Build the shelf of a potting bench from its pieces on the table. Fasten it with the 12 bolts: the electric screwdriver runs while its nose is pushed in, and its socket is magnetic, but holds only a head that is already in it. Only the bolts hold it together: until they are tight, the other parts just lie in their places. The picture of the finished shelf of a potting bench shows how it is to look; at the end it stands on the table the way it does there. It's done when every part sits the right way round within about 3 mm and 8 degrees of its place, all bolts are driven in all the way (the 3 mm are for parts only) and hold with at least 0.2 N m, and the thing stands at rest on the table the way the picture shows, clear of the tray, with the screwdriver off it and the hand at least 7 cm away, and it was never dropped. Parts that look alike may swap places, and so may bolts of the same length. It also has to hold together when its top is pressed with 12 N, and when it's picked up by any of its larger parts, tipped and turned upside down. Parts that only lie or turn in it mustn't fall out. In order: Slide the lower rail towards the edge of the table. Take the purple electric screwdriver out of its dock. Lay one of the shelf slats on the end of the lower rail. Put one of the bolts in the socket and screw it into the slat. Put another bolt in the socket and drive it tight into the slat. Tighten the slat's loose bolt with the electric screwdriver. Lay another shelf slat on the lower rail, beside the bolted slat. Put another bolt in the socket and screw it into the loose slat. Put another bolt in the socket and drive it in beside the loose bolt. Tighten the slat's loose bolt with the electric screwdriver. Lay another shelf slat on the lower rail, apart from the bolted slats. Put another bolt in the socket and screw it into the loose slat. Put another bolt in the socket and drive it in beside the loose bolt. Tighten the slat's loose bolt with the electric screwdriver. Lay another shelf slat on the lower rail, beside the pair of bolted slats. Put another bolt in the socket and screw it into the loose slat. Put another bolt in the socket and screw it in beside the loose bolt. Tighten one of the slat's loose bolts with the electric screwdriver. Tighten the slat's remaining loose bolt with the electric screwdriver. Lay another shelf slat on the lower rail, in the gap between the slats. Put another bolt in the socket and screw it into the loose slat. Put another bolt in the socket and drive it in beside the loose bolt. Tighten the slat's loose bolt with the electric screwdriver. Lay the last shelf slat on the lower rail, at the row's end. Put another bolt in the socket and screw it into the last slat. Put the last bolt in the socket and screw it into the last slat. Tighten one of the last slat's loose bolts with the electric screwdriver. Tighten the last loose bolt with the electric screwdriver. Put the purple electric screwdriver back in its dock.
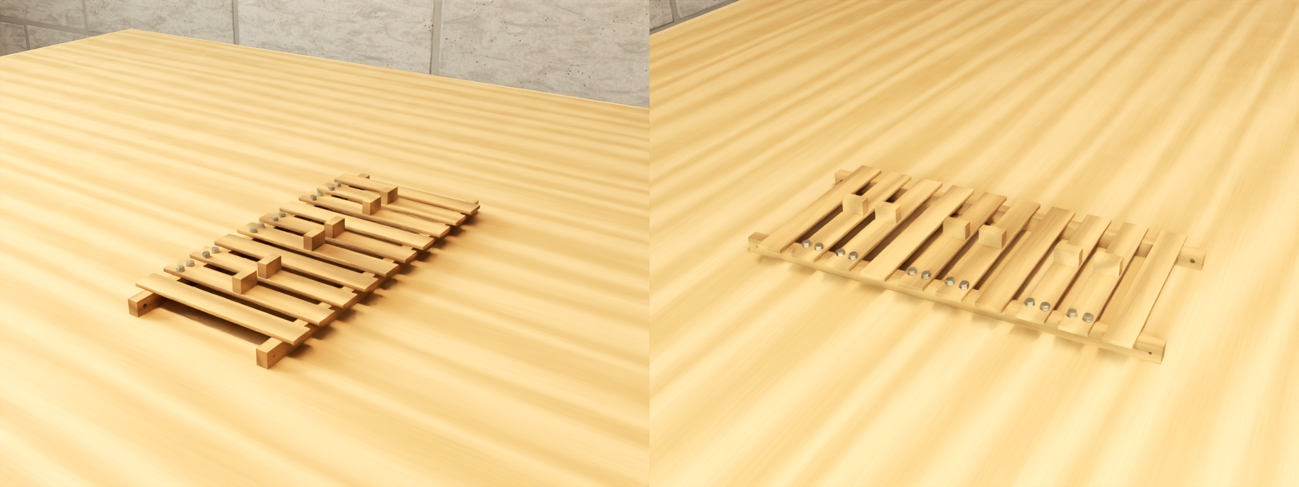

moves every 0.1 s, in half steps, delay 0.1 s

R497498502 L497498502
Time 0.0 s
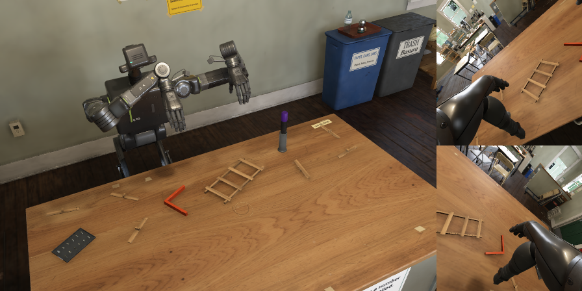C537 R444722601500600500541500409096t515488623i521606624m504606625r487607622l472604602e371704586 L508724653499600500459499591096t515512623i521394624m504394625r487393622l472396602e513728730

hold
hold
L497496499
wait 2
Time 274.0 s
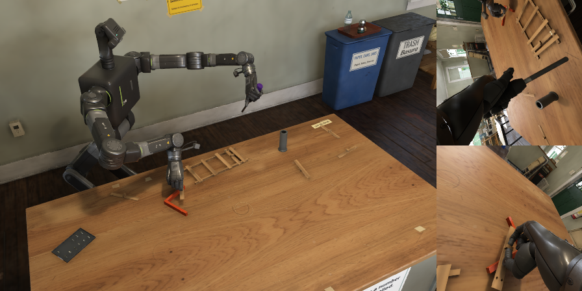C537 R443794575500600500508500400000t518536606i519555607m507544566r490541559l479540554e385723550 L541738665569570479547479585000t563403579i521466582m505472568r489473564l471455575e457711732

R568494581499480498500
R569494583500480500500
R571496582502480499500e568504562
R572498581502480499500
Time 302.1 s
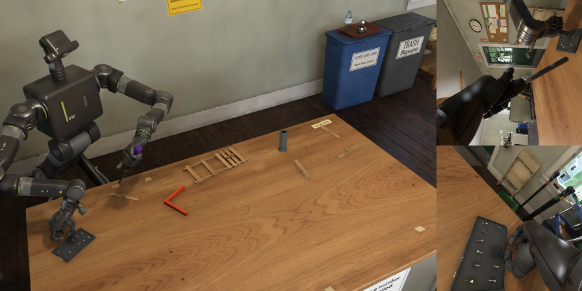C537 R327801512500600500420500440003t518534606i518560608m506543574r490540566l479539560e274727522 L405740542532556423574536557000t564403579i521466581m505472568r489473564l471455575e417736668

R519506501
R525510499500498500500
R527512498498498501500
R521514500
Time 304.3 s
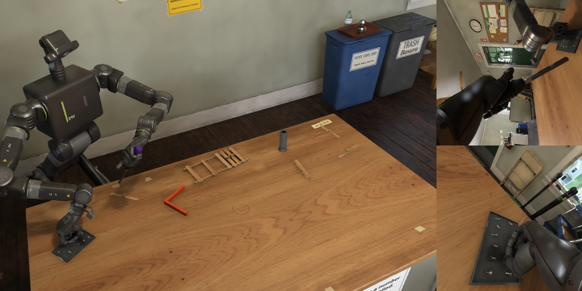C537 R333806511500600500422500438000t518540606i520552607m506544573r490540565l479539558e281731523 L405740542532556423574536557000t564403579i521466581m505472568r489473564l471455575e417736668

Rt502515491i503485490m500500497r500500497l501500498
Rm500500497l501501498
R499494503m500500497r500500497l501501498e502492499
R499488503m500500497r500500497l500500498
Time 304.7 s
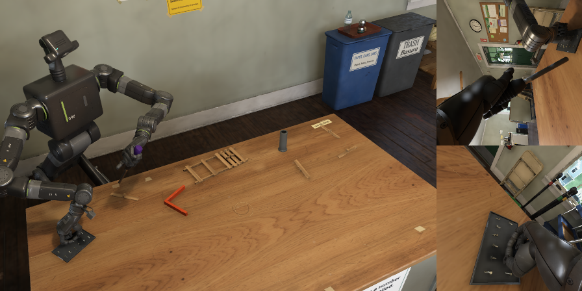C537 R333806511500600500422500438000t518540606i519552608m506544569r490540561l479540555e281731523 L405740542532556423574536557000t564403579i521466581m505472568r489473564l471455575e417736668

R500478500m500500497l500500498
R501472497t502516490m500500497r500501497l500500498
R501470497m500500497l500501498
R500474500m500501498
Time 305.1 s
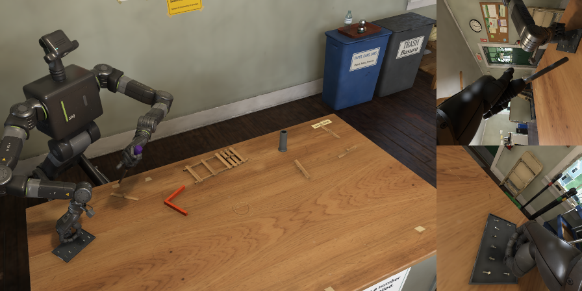C537 R334803511500600500422500438000t518540606i519552608m506544565r491540558l479540553e280729522 L405740542532556423574536557000t564403579i521466581m505472568r489473564l471455575e417735668

R499482503m500501498r499501499
Rl500501499
Ri503485489r499502499
hold
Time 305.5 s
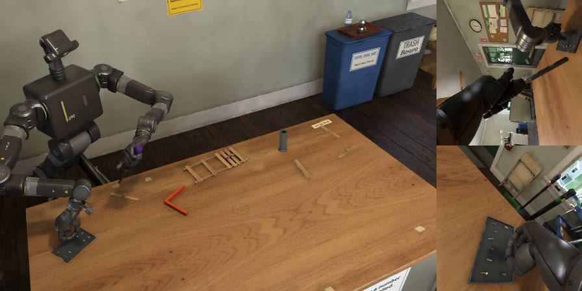C537 R334800511500600500422500438000t517540606i519552608m507545563r490541557l479541551e280727522 L405740542532556423574537557000t564403579i521466581m505472568r489473564l471455575e417735668

hold
hold
Ri503485488
Rt502515490
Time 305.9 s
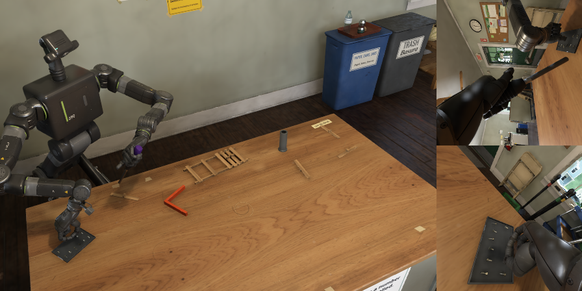C537 R334800511500600500422500438000t518540606i520552608m507545563r490543556l478542551e280727522 L405740542532556423574536557000t564403579i521466581m505472568r489473564l471455575e417735668

hold
hold
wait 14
R501496502
R502482503
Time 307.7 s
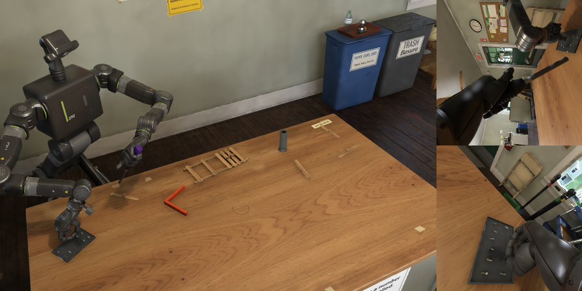C537 R334800511500600500422500438000t518540606i519552608m507545563r490543556l478542551e280727522 L405740542532556423574536557000t564403579i521466581m505472568r489473564l471455575e417735668

R500468504500498500500
R504466507507490500500
R505476509517480502500
R509486508523474503500
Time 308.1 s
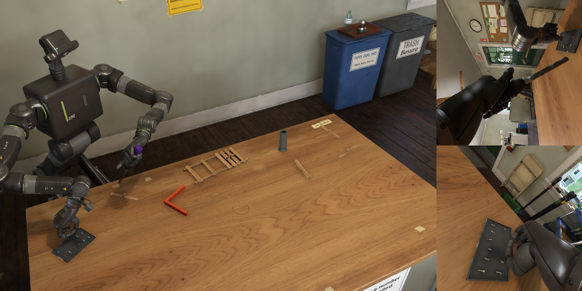C537 R334796511500600503424502435000t518540606i519552608m507545562r490543556l478542551e279726522 L405740542532556423574537557000t564403579i521466581m505472568r489473564l471455575e417735668

R509490508524470502500
R512492509526470501500t502515491
R512492509527470503500
R512492509527470503500
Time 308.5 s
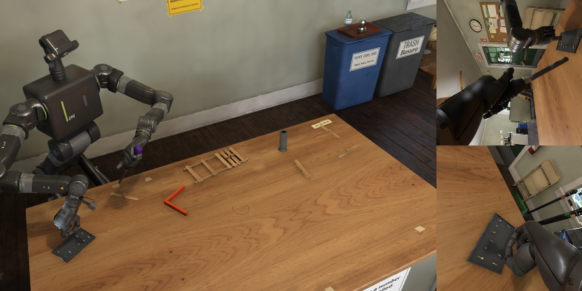C537 R336794513496598520438513422000t518540606i519552608m507545562r490543556l478542551e278724521 L405740542532556423574536557000t564403579i521466581m505472568r489473564l471455575e417735668

R511492512524468502500e505488497
R511492512524468502500
R513492511524470502500
R513492511526470501500
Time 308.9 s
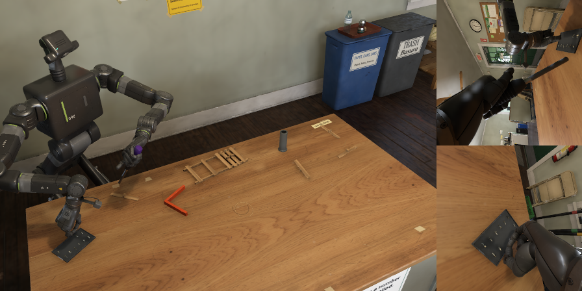C537 R338793516488593535456527414000t518540606i519552608m507545562r490543556l478542551e278722521 L405740542532556423574536557000t564403579i521466581m505472568r489473564l471455575e417736668

R513494511525468499500
R511496512525468499500
R514496513522468499500
R512496514522468499500
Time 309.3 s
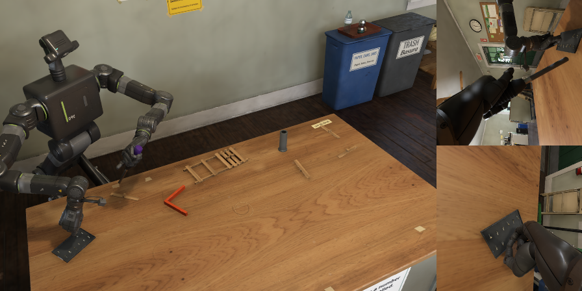C537 R340792518479586547474542413000t518540606i519552608m507545562r490543556l478542551e280722521 L405740542532556423574536557000t564403579i521466581m505472568r489473564l471455575e417735668

R514496515521466497500
R512494514522466494500i504484487
R512492514521466492500
R512492514521466492500
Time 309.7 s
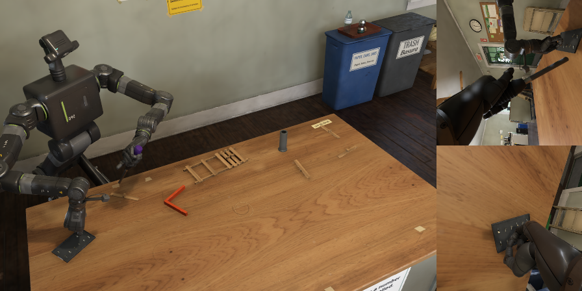C537 R343791520469579554495555417000t518540606i519552608m507545562r490543556l478542551e281722521 L405740542532556423574536557000t564403579i521466581m505472568r489473564l471455575e417735668

R512494514521466492500
R512494514521466492500
R512494514519466493500
R514494515518466492500
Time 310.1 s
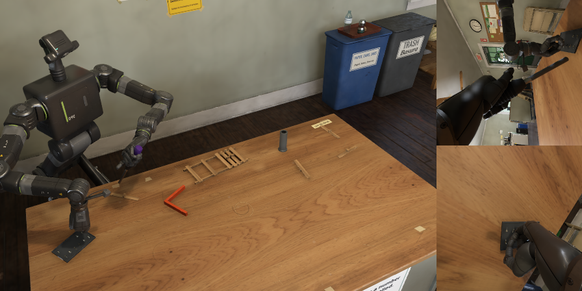C537 R345790522460572556517566427000t518540606i519552608m507545562r490543556l478542551e282723521 L405740542532556423574536557000t564403579i521466581m505472568r489473564l471455575e417736668

R513494518520466491500e512498500
R514494515519466489500
R515492514517466490500
R515492514516466488500
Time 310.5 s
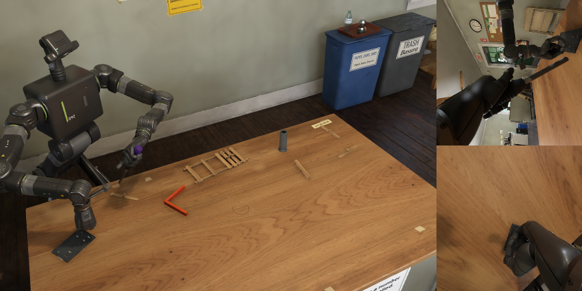C537 R347789525451568555537573443000t518540606i519552608m507545562r490543556l478542551e284723521 L405740542532556423574536557000t564403579i521466581m505472568r489473564l471455575e417736668

R514494515515466486500
R514492515514466485500
R512490516514466485500
R512490516514468485500
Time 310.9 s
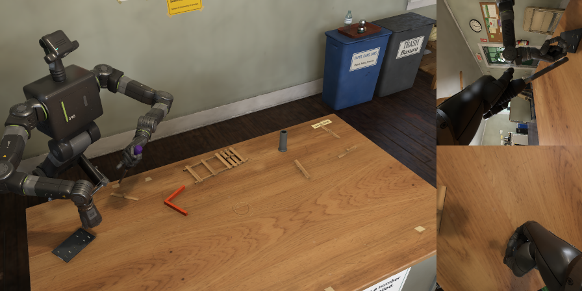C537 R350788527445567550555574462000t518540606i519552608m507545562r490543556l478542551e286724522 L405740542532556423574536557000t564403579i521466581m505472568r489473564l471455575e417736668

R512490516516466484500
R513492518515466482500
R513490518513466483500
R513492518513466483500
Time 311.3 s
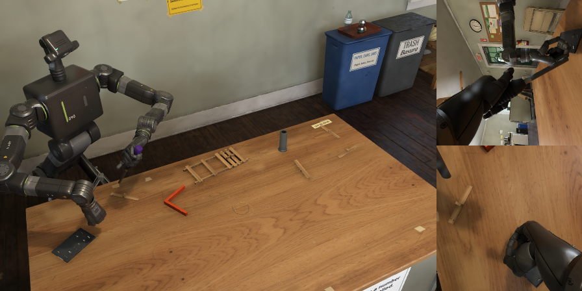C537 R352787530442569544570570484000t518540606i519552608m507545562r490543556l478542551e287725522 L405740542532556423574536557000t564403579i521466581m505472568r489473564l471455575e417736668

R512490516512468481500
R512490516511468480500
R509490516511468480500
R510490517510468478500e503500501
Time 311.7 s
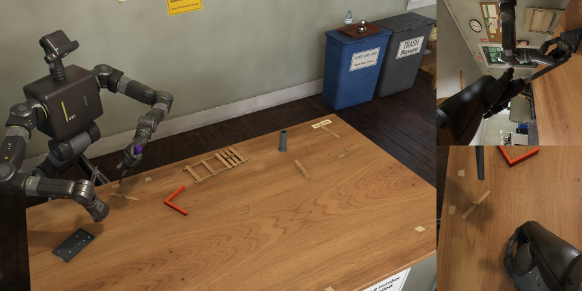C537 R355786532442573536579561506000t518540606i519552608m507545562r490543556l478542551e288727522 L405740542532556423574536557000t564403579i521466581m505472568r489473564l471455575e417736668

R509492516509468479500
R509492516508468477500
R508492518507468475500
R508490518507470475500
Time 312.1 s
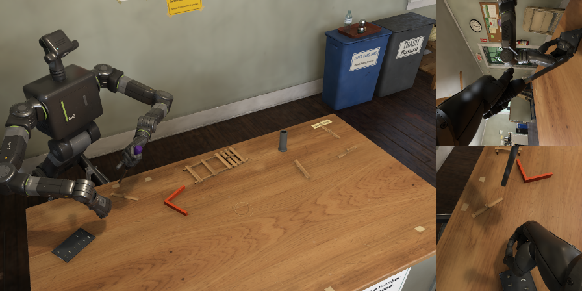C537 R357785534446579528584547528000t518540606i519552608m507545562r490543556l478542551e287727522 L405740542532556423574537557000t564403579i521466581m505472568r489473564l471455575e417735668

R511488519507470475500t502514492
R510490517507470475500
R510490517506470474500
R509490516506470474500
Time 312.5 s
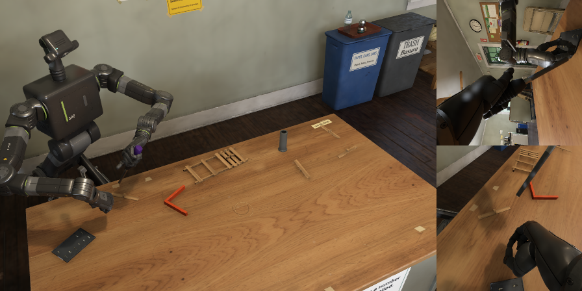C537 R359784537455587521582531547000t518540606i519552608m507545562r490543556l478542551e286729523 L405740542532556423574537557000t564403579i521466581m505472568r489473564l471455575e417735668

R509488516505470472500i504484486
R509490516505470472500
R507492517502472471500
R507492517502474471500t501514492
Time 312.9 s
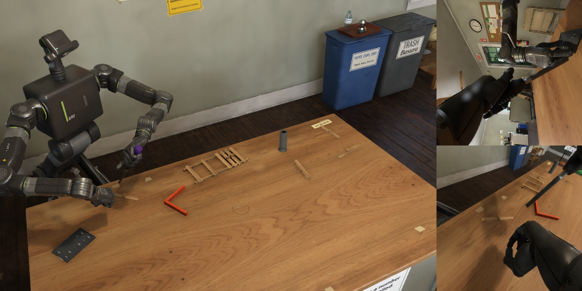C537 R362783539469594516575514564000t518540606i519552608m507545562r490543556l478542551e285730523 L405740542532556423574536557000t564403579i521466581m505472568r489473564l471455575e417735668

R507490517501474469500
R507490517499474470500
R508490518498474469500e486502499
R508492518498474469500
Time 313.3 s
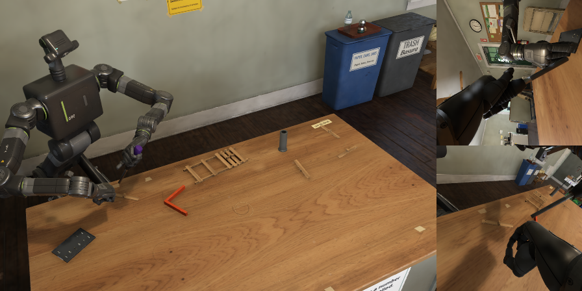C537 R364781542486598512564500577000t518540606i519552608m507545562r490543556l478542551e282732523 L405740542532556423574536557000t564403579i521466581m505472568r489473564l471455575e417735668

R507494517497476467500
R507494517497476467500
R509494516497476467500
R509494516497476467500
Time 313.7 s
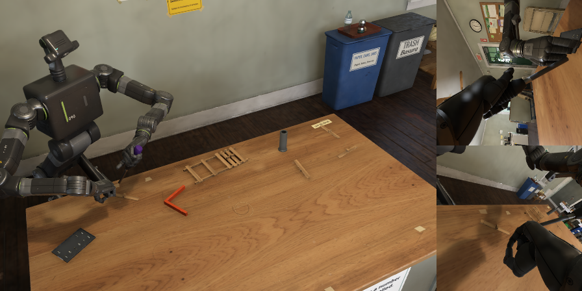C537 R367781545506599509549489587000t517540606i519552608m507545562r490543556l478542551e279733523 L405740542532556423574536557000t564403579i521466581m505472568r489473564l471455575e417735668

R509494516495478468500
R507494517493478467500
R507490517492480466500
R507490517492480466500
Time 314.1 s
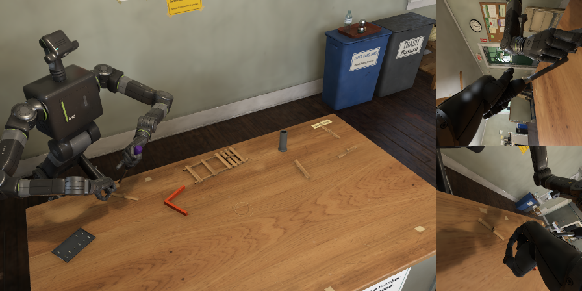C537 R370780547527596508531483593000t517540606i519552608m507545562r490543556l478542551e276736524 L405740542532556423574537557000t564403579i521466581m505472568r489473564l471455575e417735668

R507494517492482466500
R507496517492482466500
R507496517491482464500
R509494516489484465500e482508506
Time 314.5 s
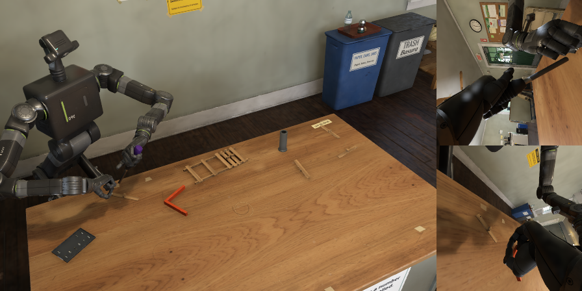C537 R372778550548587508515483597000t517540606i519552608m507545562r490543556l478542551e272738525 L405740542532556423574537557000t564403579i521466581m505472568r489473564l471455575e417736668

R508496518489484465500
R507496517489484465500
R507498517490484467500
R507498512492488475500 L495504503
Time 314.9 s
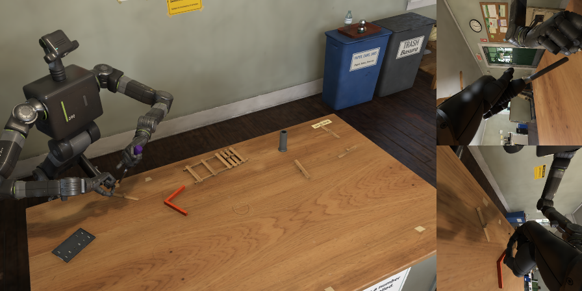C537 R374777553567574508501488599000t517540606i519552608m507545562r490543556l478542551e269740527 L405740542532556423574537557000t564403579i521466581m505472568r489473564l471455575e417735668

R506498510495490480500 L489514504
L482524506501500502500
L482522506
L487514505
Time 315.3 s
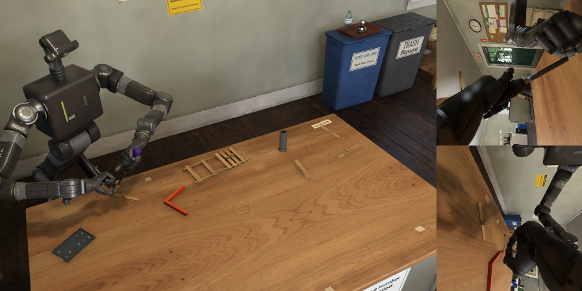C537 R376777554575566510494492599000t517540606i519552608m507545562r490543556l478542551e267743528 L403744543532556423573537557000t564403579i521466581m505472568r489473564l471455575e416737668

hold
hold
hold
hold
L499496503
hold
hold
hold
hold
hold
hold
Ri504484485
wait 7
L497502502
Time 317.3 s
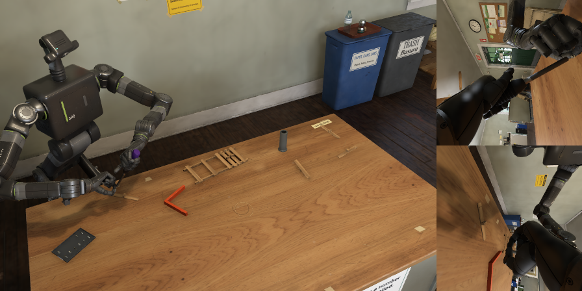C537 R376777554574566510494492599000t517540606i519552608m507545562r490543556l478542551e267743528 L402746543531556423573537557000t564403579i521466581m505472568r489473564l471455575e416739668

Rt501513493 L494510501
L491514501
R499496503 L491510501
hold
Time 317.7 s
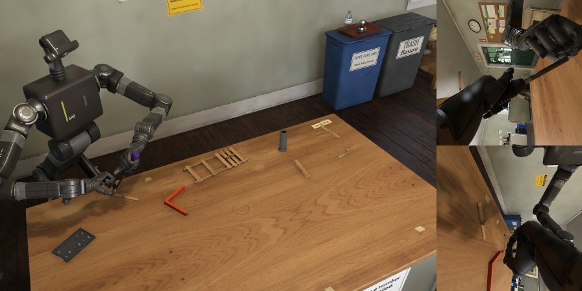C537 R376777554574566510494492599000t517540606i519552608m507545562r490543556l478542551e267743528 L401748542531556423573537557000t564403579i521466581m505472568r489473564l471455575e415740668

hold
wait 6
L498498504
hold
hold
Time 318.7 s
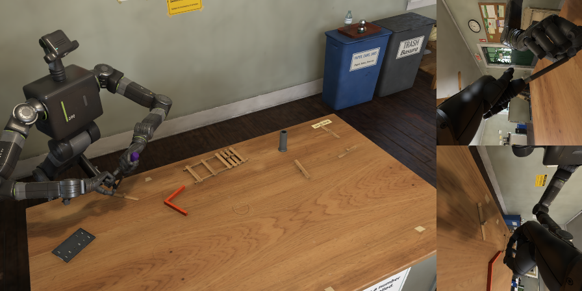C537 R376777554574566510494492599000t517540606i519552608m507545562r490543556l478542551e267743528 L400749542531556423573537557000t564403579i521466581m505472568r489473564l471455575e415741668

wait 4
Ri504483485
L501498506
hold
L500498504
L497496499
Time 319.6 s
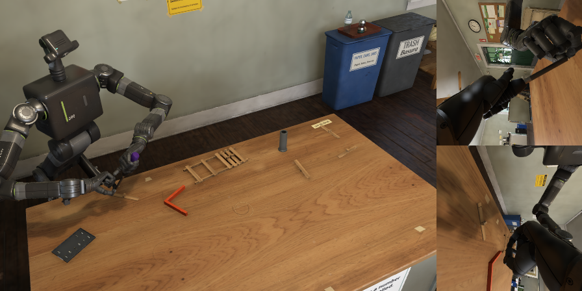C537 R376777554574566510494492599000t518540606i519552608m507545562r490543556l478542551e267743528 L400749542531556423573537557000t563403579i521466581m505472568r489473564l471455575e415741668

L498496497
L499496494
L501498497
L501498502
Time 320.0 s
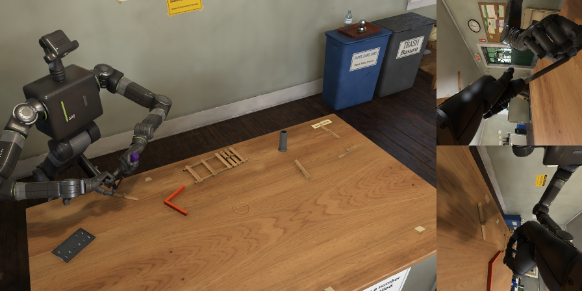C537 R376777554574566510494492599000t518540606i519552608m507545562r490543556l478542551e267743528 L400749541531557424573537557000t564403579i521466581m505472568r489473564l471455575e414741667

L503500505
L502498508
L501496509
L498494508
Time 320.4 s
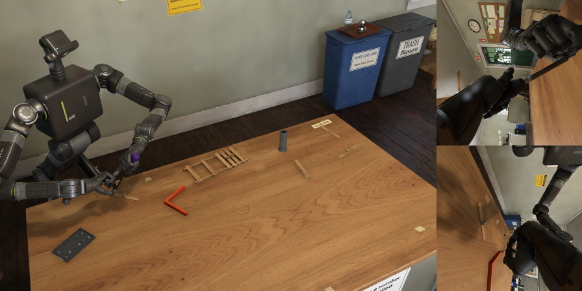C537 R376777554574566510494492599000t518540606i519552608m507545562r490543556l478542551e267743528 L401749542531557424573537557000t564403579i521466581m505472568r489473564l471455575e415741667

hold
L498494504
L498496501
L499496498
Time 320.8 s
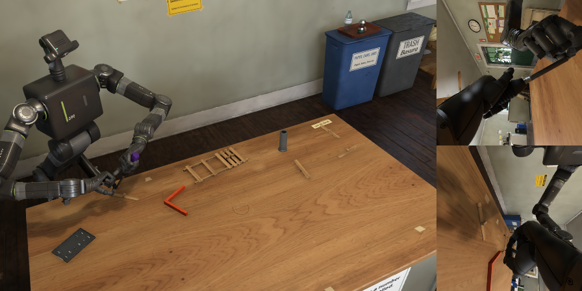C537 R376777554574566510494492599000t518540606i519552608m507545562r490543556l478542551e267743528 L400749542531556423573537557000t564403579i521466581m505472568r489473564l471455575e415741668

L501498497
L501498497e502494496
L499500503
hold
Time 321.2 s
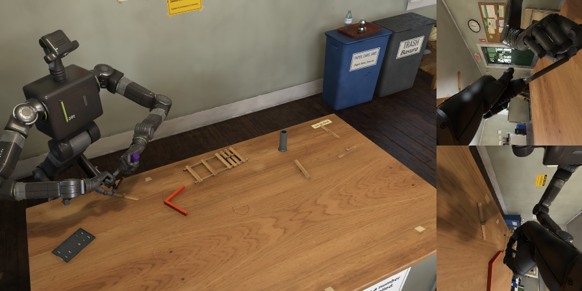C537 R376777554574566510494492599000t518540606i519552608m507545562r490543556l478542551e267743528 L400749541531557424573537557000t564403579i521466581m505472568r489473564l471455575e414741667

L500496507
Ri504483484 L498496508
R499496503 L497496506
L498496504
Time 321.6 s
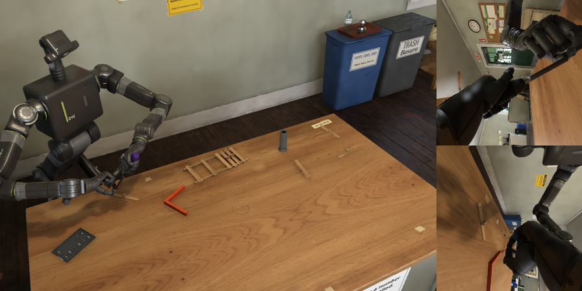C537 R376777554574566510494492599000t518540606i519552608m507545562r490543556l478542551e267743528 L400749542531556423573537557000t564403579i521466581m505472568r489473564l471455575e415741668

hold
L498496501
hold
L497494502
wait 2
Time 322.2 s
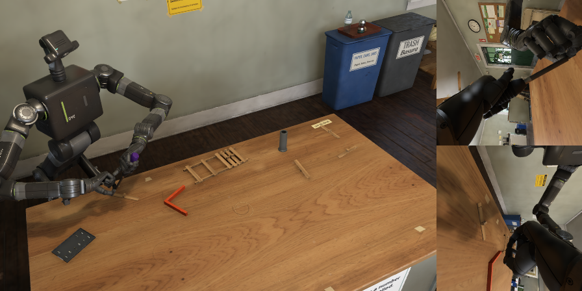C537 R376777554574566510494492599000t518540606i519552608m507545562r490543556l478542551e267743528 L400749542531556424573537557000t564403579i521466581m505472568r489473564l471455575e415741668

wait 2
Rt500513494
hold
L500498504
L502498508
L503498510
L505500504
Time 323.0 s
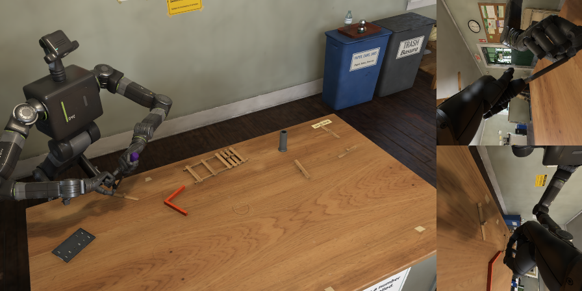C537 R376777554574566510494492599000t517540606i519552608m507545562r490543556l478542551e267743528 L400749542531556423574537557000t564403579i521466581m505472568r489473564l471455575e415741668

L504500500
L502498496
L500496496
L495494499
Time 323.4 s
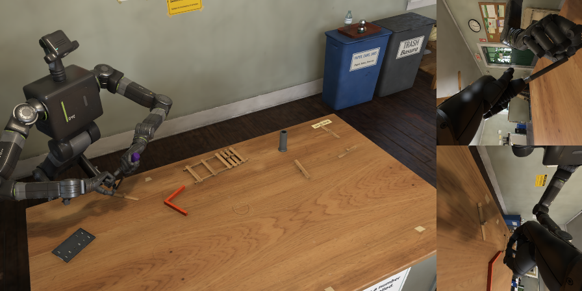C537 R376777554574566510494492599000t517540606i519552608m507545562r490543556l478542551e267743528 L401749542531556424573537557000t564403579i521466581m505472568r489473564l471455575e415741668

hold
L494494506
L496494509
L499496510
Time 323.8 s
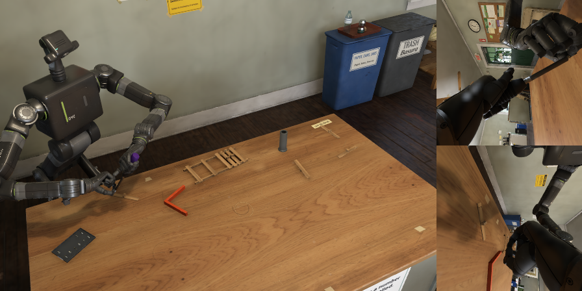C537 R376777554574566510494492599000t517540606i519552608m507545562r490543556l478542551e267743528 L400749541531556423573537557000t564403579i521466581m505472568r489473564l471455575e415741667

hold
L503500505
L503500501
L503500498
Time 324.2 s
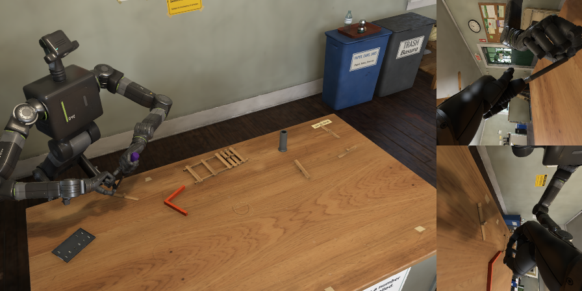C537 R376777554574566510494492599000t517540606i519552608m507545562r490543556l478542551e267743528 L400749542531556423573537557000t564403579i521466581m505472568r489473564l471455575e415741668

L501498497
L499496498
L496494500
L495492503
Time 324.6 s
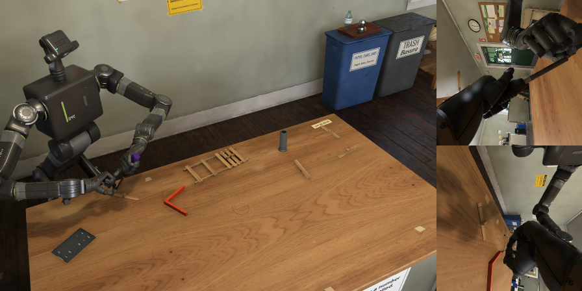C537 R376777554574566510494492599000t517540606i519552608m507545562r490543556l478542551e267743528 L401749541531557424573537557000t564403579i521466581m505472568r489473564l471455575e415741667

L497492506
L498494508
L501498509
L502500508
